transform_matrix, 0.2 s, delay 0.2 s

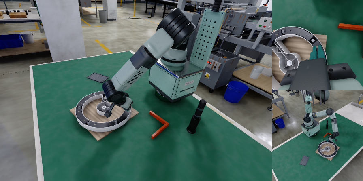R 363 52 69, -46 -28 -84, -52 86 0, 6. Camera 659 572 616, -45 -68 -58, -85 52 6
matrix: -0.722 -0.517 -0.460 0.363 -0.435 0.856 -0.279 0.052 0.538 -0.001 -0.843 0.069; gripper: 0.006

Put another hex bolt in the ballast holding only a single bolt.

matrix: -0.722 -0.517 -0.460 0.364 -0.436 0.856 -0.279 0.053 0.538 -0.001 -0.843 0.062; gripper: 0.000
